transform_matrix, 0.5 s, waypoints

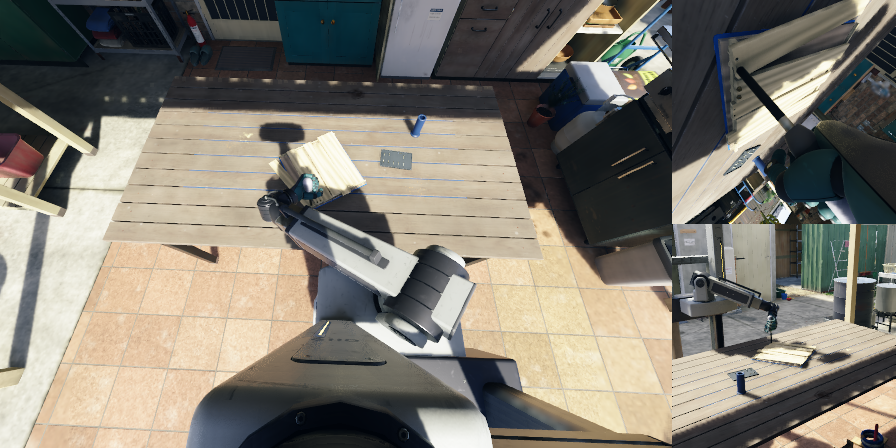R 444 227 140, 17 -98 -12, 91 20 -37, 0, tips 36 65 102, 19 32 74, 5 29 74, -8 26 69, -20 27 69. Base. Camera 9 174 884, 36 1 -93, 3 -100 0
matrix: -0.388 0.907 0.166 0.444 0.048 0.200 -0.979 0.227 -0.921 -0.371 -0.121 0.140; gripper: 0.000; thumb: 0.036 0.065 0.102; index: 0.019 0.032 0.074; middle: 0.005 0.029 0.074; ring: -0.008 0.026 0.069; little: -0.020 0.027 0.069
base: 0.000 0.000 0.000

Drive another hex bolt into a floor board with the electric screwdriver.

matrix: -0.384 0.909 0.163 0.444 0.029 0.188 -0.982 0.227 -0.923 -0.372 -0.099 0.141; thumb: 0.034 0.069 0.099; index: 0.019 0.031 0.073; middle: 0.005 0.029 0.073; ring: -0.009 0.029 0.053; little: -0.018 0.028 0.048
